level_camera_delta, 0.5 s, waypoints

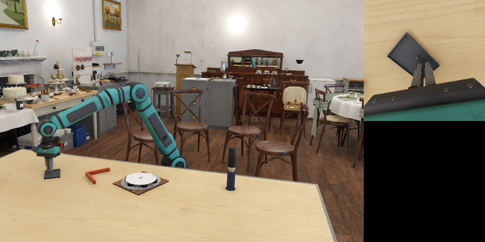R -700 644 1585, 1 100 -1, -98 1 19, 6. Base. Camera 671, 0 23 97, 100 -2 0

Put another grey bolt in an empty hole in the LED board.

R500500502500452500498 B500500500
